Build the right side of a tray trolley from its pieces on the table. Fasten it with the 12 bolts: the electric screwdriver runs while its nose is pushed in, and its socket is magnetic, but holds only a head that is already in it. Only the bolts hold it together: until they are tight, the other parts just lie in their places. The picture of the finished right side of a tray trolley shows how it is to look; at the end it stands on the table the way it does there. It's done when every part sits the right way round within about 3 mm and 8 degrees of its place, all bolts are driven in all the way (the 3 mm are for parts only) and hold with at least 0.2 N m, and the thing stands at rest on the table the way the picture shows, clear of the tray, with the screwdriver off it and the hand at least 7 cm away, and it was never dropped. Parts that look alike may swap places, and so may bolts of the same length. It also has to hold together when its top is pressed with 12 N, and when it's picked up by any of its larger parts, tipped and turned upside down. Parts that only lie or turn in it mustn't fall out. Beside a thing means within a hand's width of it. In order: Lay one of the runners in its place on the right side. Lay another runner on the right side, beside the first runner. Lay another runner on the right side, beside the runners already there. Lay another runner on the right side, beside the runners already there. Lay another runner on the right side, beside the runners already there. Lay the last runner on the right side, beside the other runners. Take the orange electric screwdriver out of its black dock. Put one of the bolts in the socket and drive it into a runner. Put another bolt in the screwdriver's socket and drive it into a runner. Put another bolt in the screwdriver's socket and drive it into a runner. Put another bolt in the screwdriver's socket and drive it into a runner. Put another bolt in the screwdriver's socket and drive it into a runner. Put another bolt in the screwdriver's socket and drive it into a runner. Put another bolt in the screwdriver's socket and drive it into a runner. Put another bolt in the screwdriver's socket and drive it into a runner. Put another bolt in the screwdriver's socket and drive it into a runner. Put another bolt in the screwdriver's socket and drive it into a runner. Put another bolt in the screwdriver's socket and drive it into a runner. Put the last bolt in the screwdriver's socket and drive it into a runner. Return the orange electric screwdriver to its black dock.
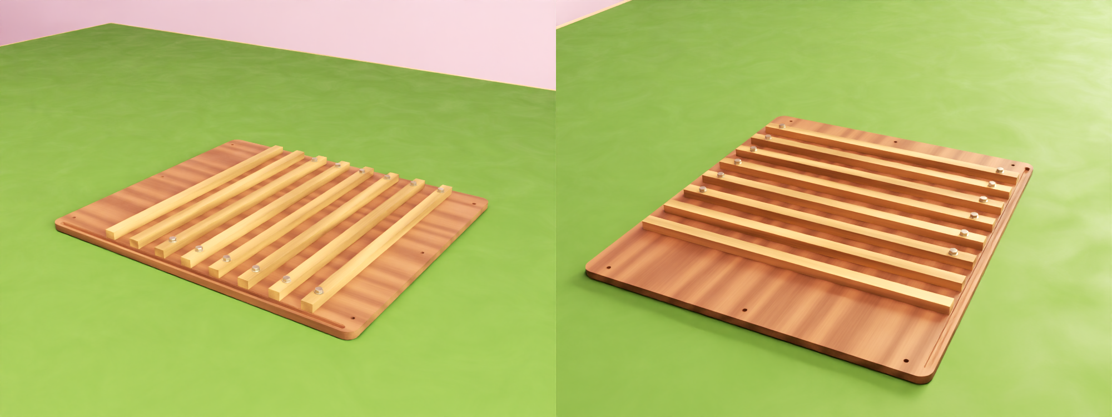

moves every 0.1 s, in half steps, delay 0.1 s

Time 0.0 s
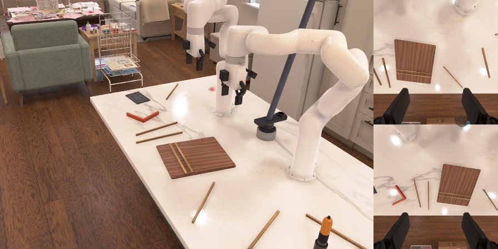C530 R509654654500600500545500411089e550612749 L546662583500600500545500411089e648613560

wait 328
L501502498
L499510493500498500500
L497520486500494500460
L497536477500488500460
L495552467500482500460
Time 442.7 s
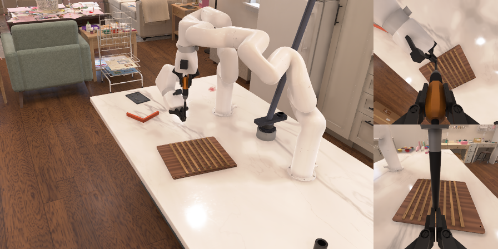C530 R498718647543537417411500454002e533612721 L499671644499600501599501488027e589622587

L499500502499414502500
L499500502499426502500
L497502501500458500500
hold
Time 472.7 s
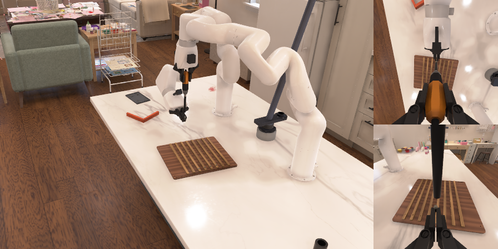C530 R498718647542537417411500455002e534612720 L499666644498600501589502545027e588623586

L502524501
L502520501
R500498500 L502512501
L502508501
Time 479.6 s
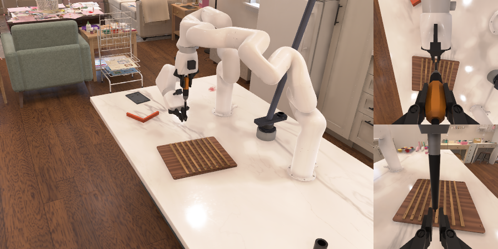C530 R498718648542537417411500454011e534612720 L500672644498600501589501545027e589622585

R472500555 L501492498
R466502568503500499500 L501490498
R460504577508502497500 L500490500
R457504579513502495500 L499490502
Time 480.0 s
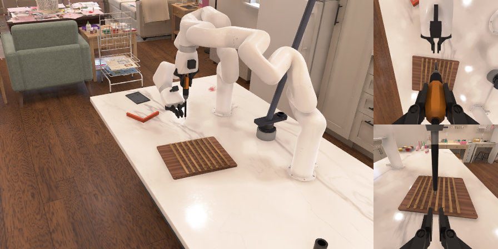C530 R492718659542537417411501455011e532613722 L500671644498600501589501545027e589622585

R457502579519504491500 L499492502
R457502579524506489500
R460502577529508489500
R464502574532508488500
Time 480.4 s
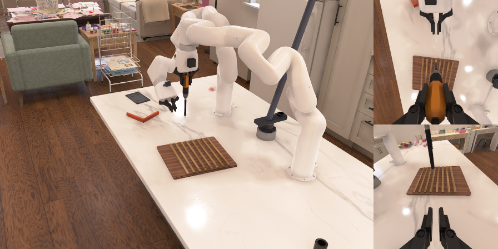C530 R483719676541546421409511459011e530613725 L500669644498600501589501545027e589622585

R461502575533510488500
R459504574533512488500
R457504573535514489500
R458502571535514489500
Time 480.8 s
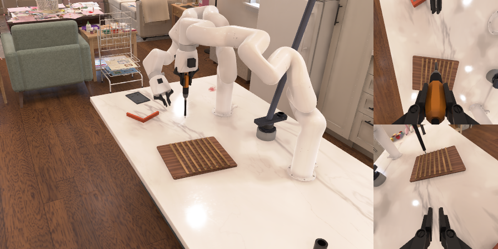C530 R475720692540560431408528472011e530613727 L500670644498600501589501545027e589622585

R458504571533514490500
R457506573532514492500
R457504575534516493500
R460504572534516493500
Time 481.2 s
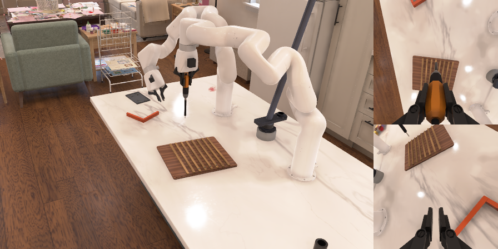C530 R465721710537574444409541493011e527614728 L500670644498600501589501545027e589622585

R460504572533518495500
R460504572532518496500
R460504572532520496500
R460504572532520496500
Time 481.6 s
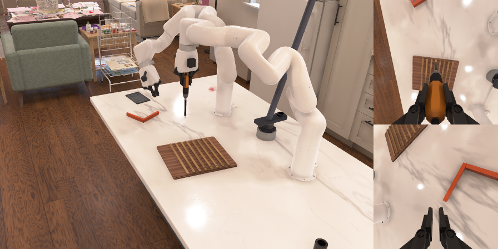C530 R456721726534584458411544516011e524616729 L500670644498600501589501545027e589622585

R457504573531520498500
R458504576531520498500
R458506578530520500500
R458506578530522500500
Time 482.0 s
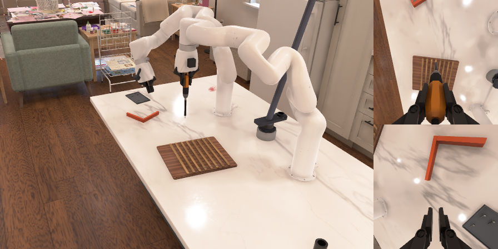C530 R448722740531591472416540536011e520618729 L500670644498600501589501545027e589622585

R459506578532522503500
R459504574531522505500
R457502575531522505500
R461502570529522504500
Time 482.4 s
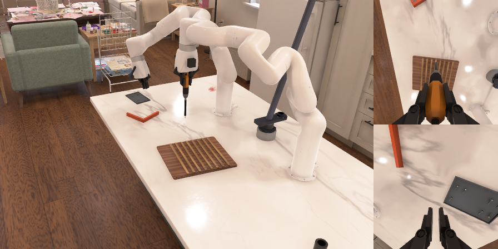C530 R439723757526596488423528557011e515621730 L500670644498600501589501545027e589622585

R461504570528522506500
R463506565527520507500
R468514558524518506500
R475520548517514505500
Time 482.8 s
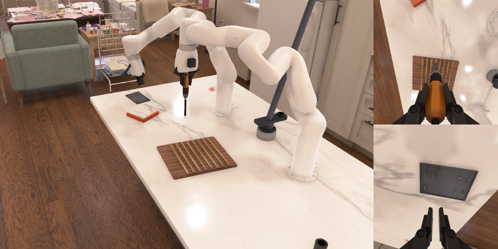C530 R431724771522597504433512573011e509625730 L500670644498600501589501545027e589622585

R486526533511508505500 L500498500
R492524518507504503500
R495522507
R499516502502500501500
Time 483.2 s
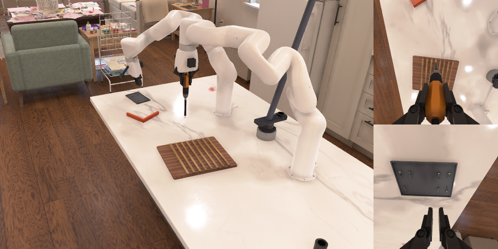C530 R427730779520597512439503579011e504629730 L500669644498600501589501545027e589622585

R500508500
hold
hold
hold
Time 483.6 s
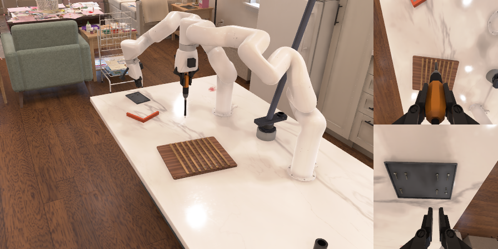C530 R427731779520597512439502579011e504630730 L500669644498600501589501545027e589622585

hold
L501498498
L503500497
L512504492500504500500
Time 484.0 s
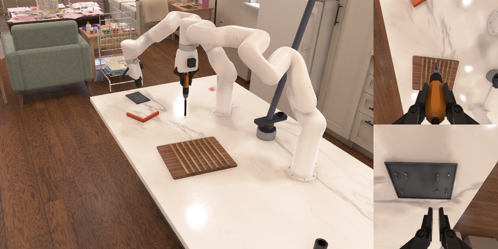C530 R427731779520597512439502579011e504630730 L500670644498600501589501545027e589622585

L522512484500506500500e534478493
L531520470500508500500e555466493
L539526449500508500500e578460497
L549528423500506500500
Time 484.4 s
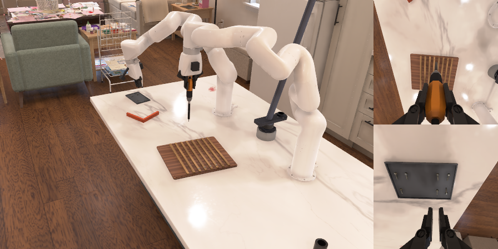C530 R427731779520597512439502579011e504630730 L505673640498600501591501541027e596618584

L561530395500504500500
L572532374500500500500
L582530366500496500500e623480497
L590532367500492500500
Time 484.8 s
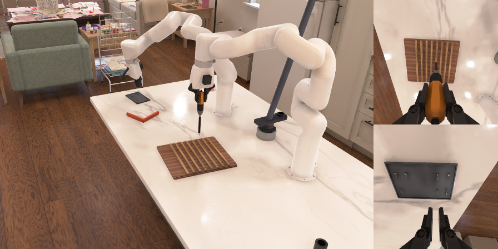C530 R427731779520597512439503579011e504630730 L521681613497600501592502540027e625609584

L596534378501492498500e609500471
L586536402499492497500
L570534439499494497500e566510478
R500500500 L547524462
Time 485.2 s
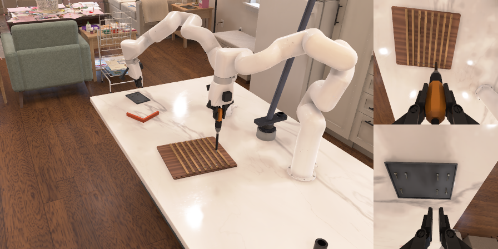C530 R427731779520597512439502579011e504630730 L538688594498600501590501544027e642609580

L526512481
hold
hold
hold
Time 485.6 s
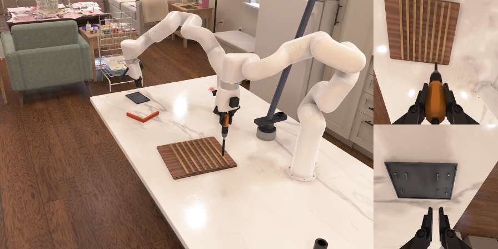C530 R427731779520597512439502579011e504630730 L543690590498600501589501545027e648611578

hold
hold
hold
hold
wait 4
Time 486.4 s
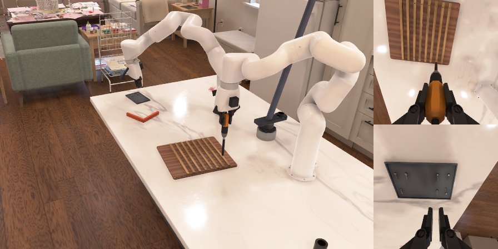C530 R427731779520597512439502579011e504630730 L542690590498600501589501545027e648611578

hold
hold
hold
hold
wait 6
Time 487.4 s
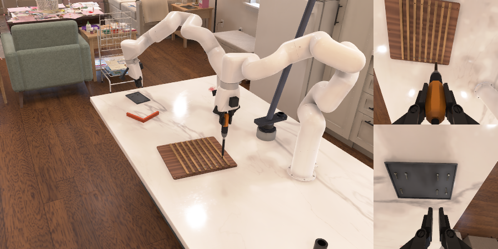C530 R427731779520597512439502579011e504630730 L542690590498600501589501545027e648611578

hold
hold
hold
hold
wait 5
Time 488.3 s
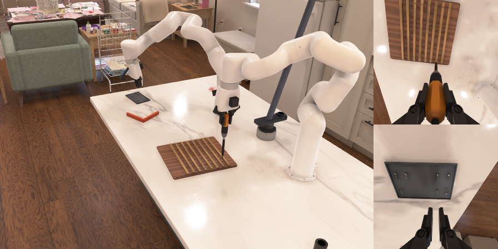C530 R427731779520597512439502579011e504630730 L542690590498600501589501545027e648611578

hold
R500502500 L500500500
R500510500 L500502500
R501522503 L500508500
R503536503 L502516501
R504544506 L501522503
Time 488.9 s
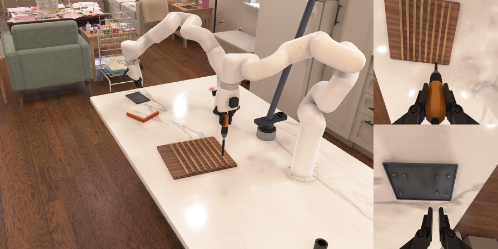C530 R427734780520597512439502579011e502631730 L542692590498600501589501545027e648610578

R501544503 L501524503
R501540503 L499524502
R498526499 L500520500
R502518501 L502516501
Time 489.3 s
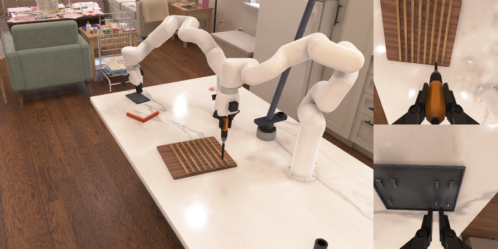C530 R427742780520597512439503579011e500634731 L542696591498600501589501545027e647610578

R500510500 L500510500
R500508500 L500508500
L501506498
hold
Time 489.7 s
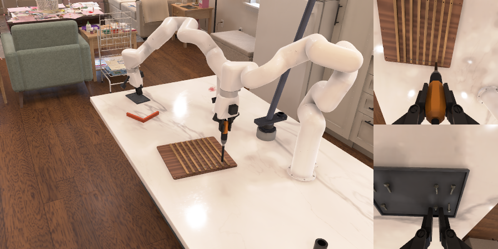C530 R427745780520597512439502579011e499635731 L543699591498600501589501545027e646610578

hold
hold
hold
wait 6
R500502500500500500489
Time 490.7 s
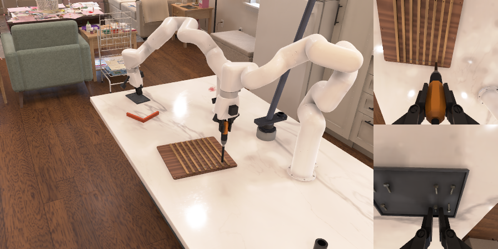C530 R427745780520597512439502579011e499635731 L543700591498600501589501545027e646610578

L499502502
L499506502
L502510501
L504508500
